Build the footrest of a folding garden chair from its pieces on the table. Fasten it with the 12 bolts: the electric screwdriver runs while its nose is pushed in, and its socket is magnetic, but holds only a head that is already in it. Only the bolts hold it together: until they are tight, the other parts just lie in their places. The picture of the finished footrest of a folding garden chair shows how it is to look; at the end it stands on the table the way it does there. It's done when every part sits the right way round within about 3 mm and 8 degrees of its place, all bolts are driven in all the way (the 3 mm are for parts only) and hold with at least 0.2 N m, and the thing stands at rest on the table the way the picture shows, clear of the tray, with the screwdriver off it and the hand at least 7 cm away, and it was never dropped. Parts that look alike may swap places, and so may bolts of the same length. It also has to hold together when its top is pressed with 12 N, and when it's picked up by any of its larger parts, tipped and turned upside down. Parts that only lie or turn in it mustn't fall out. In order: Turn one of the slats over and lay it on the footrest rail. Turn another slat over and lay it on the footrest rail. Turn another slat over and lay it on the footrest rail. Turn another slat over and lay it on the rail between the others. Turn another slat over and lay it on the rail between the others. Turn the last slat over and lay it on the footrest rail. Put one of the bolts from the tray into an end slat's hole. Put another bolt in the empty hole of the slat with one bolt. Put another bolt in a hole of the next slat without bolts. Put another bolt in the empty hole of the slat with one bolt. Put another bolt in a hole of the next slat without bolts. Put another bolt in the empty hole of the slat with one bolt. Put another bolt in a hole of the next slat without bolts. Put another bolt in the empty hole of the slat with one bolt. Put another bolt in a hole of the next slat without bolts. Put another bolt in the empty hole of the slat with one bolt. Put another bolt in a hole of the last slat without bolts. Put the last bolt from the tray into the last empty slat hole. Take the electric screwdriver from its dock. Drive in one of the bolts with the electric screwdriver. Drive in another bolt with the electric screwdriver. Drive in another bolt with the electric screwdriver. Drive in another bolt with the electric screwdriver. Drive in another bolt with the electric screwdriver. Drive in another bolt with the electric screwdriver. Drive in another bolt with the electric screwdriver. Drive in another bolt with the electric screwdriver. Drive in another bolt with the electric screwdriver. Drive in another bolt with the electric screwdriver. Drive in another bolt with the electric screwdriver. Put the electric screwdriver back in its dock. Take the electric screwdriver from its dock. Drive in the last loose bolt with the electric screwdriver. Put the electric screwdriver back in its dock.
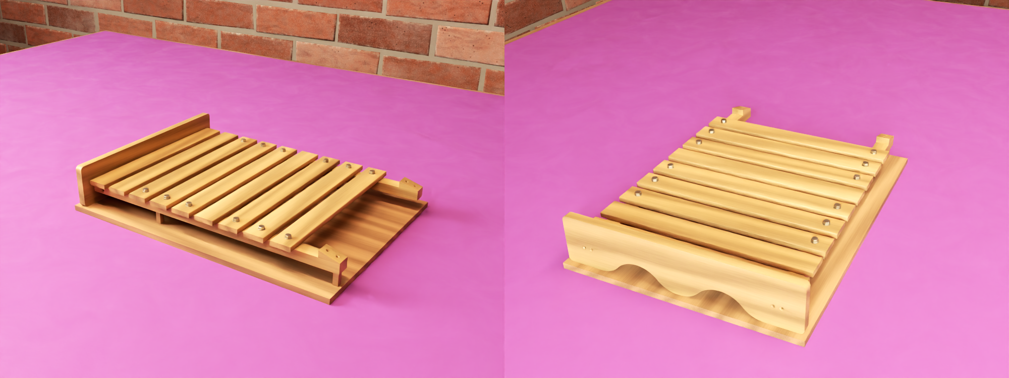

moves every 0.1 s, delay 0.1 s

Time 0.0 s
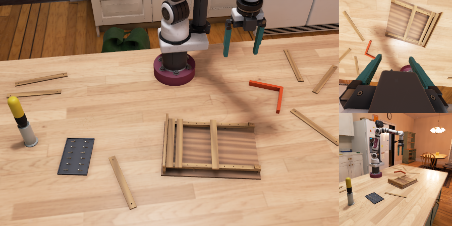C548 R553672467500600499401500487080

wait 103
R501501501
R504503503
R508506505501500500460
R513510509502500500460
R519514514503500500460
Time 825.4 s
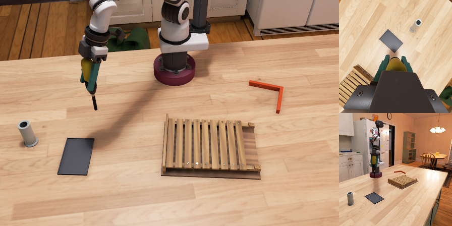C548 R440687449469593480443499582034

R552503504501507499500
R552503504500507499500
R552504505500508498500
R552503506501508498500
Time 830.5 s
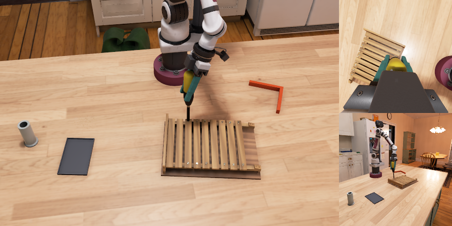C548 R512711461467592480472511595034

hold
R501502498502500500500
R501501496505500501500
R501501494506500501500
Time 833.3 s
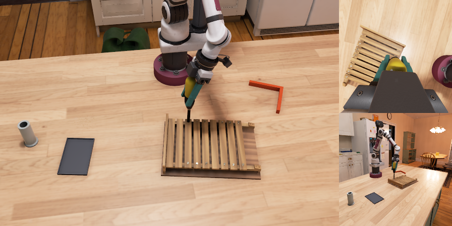C548 R512712458465593490472499596034

hold
R500505500
hold
hold
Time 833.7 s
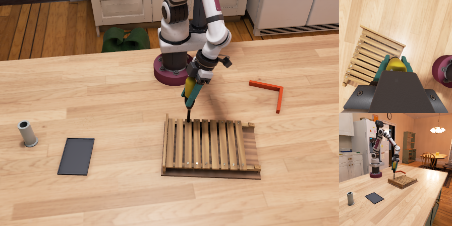C548 R512712458465593490472499596034

R499505501
hold
R499505500
hold
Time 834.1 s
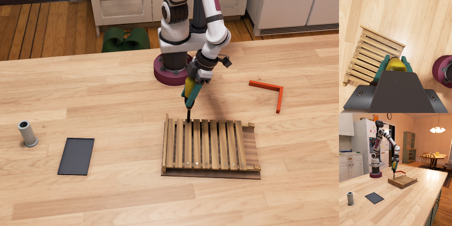C548 R512712458465593490472500596034

R500505500
hold
hold
hold
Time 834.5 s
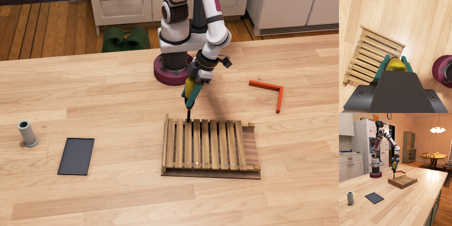C548 R512713458465593490472499596034

hold
hold
hold
hold
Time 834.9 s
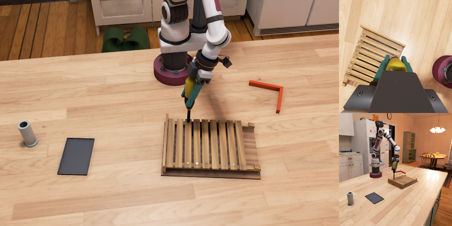C548 R512713458465593490472500596034

hold
hold
hold
hold
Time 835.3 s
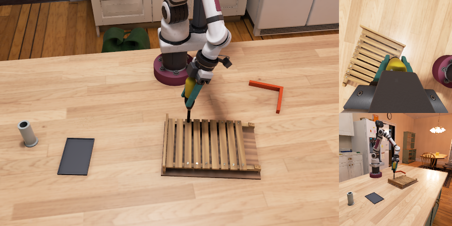C548 R512713458465593490472499596034

hold
hold
hold
hold
hold
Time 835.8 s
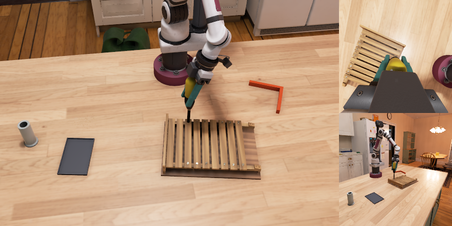C548 R512713458465593490472499596034

hold
hold
hold
hold
hold
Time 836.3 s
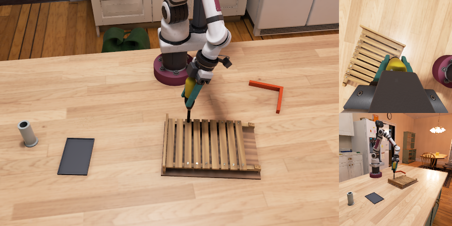C548 R512713458465593490472500596034

hold
hold
hold
hold
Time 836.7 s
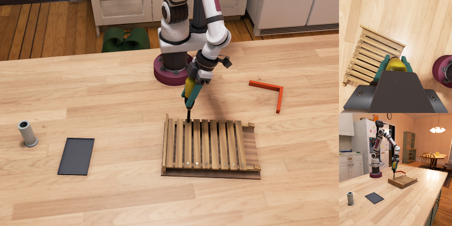C548 R512713458465593490472500596034

hold
hold
hold
hold
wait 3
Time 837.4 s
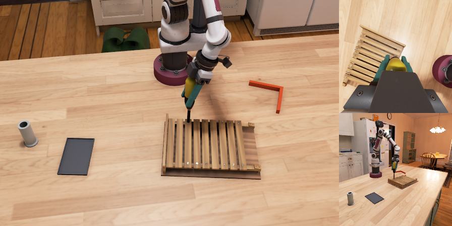C548 R512713458465593490472500596034

hold
hold
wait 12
R499502500
R499500500
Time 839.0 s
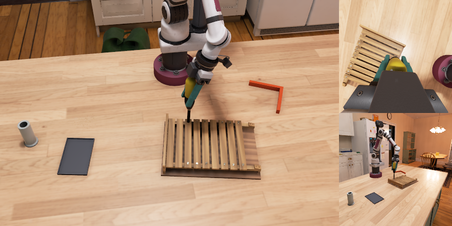C548 R512713458465593490472500596034

R500498499501500501500
R501499497503500502500
R501500494505500502500
R502500492508500502500
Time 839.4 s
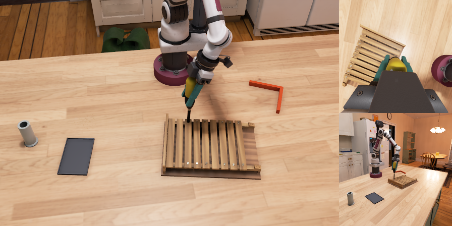C548 R513712457464593493472497596034

R502500490509500503500
R503501489510500504500
R503501488510499503500
R503501488509499503500
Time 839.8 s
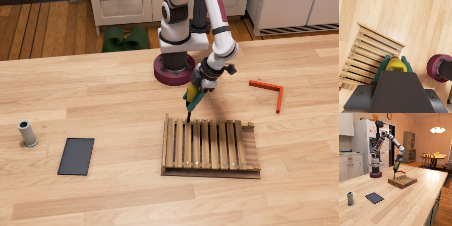C548 R514712453460592507473481594034

R503502489509500503500
R504502489509500503500
R503502491507500502500
R502502494506500501500
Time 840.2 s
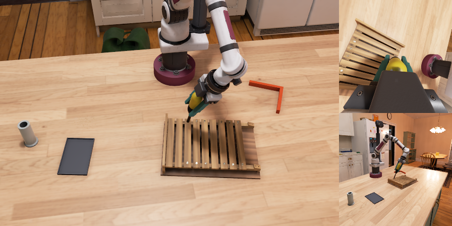C548 R515713449456587522474465590034

R501500497504500501500
R500497499
R500495501499500500500
R500493502497500499500
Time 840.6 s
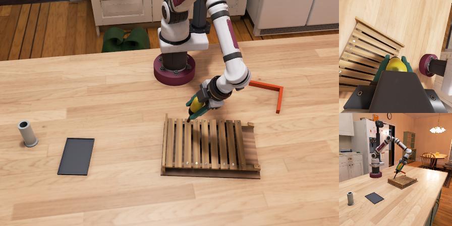C548 R515713447455585527475459588034

R500492502496500499500
R500492502497500499500
R501491501496500499500
R502489501493500498500
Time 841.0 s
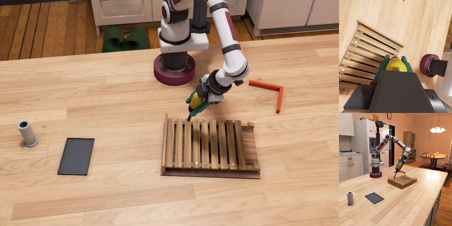C548 R515710448456587523474464589034

R503489505490500497500
R505491509487500496500
R507492511486500496500
R507493511488500496500
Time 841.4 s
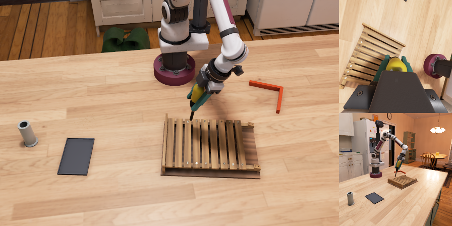C548 R517706450459591508473479594034

R507494510490500496500
R505495508492501497500
R504495507495501498500
R503496507497500499500
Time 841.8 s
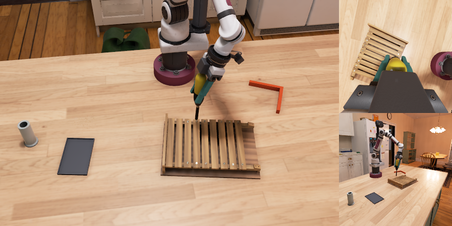C548 R519704454464593493472497596034

R502497505
hold
hold
hold
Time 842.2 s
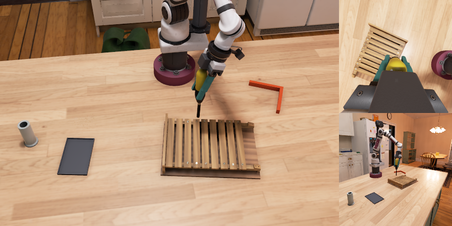C548 R520703456465593490472500596034

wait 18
R501500500
R503503501500500503500
R506506502500500507500
R508509503501500509500
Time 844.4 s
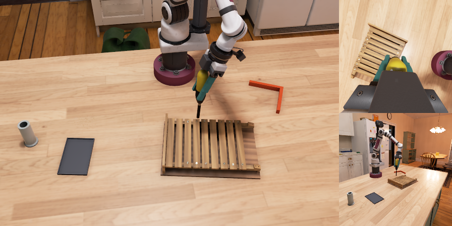C548 R521704456462592490472499596034

R509511503501500509500
R508509503500500508500
R505506502500500505500
R503504501500500502500
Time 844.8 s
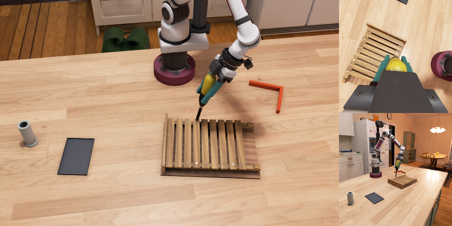C548 R525709457450586491473494596034

R501504500
R499504500
R499504500
R499504500
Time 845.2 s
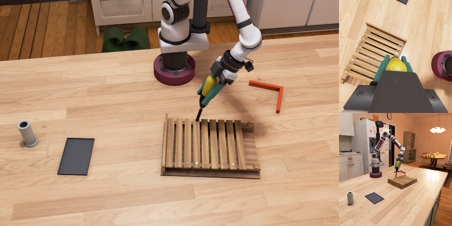C548 R525710458449585491473493596034

R499504500
hold
hold
R496501500500500497500
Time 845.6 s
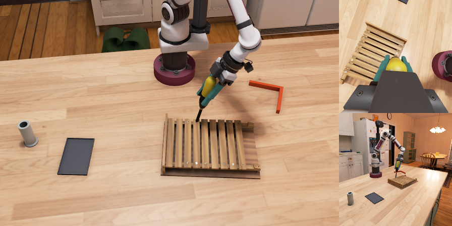C548 R525711457449585491473494596034

R493501500500500494500
R491501501500500492500
R490501501500500491500
R491501501500501492500
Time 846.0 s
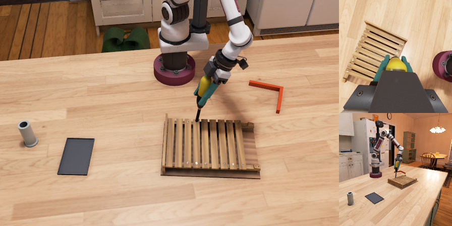C548 R522711458458590491472497596034

R493502500500501493500
R496503500500500496500
R498504501
hold
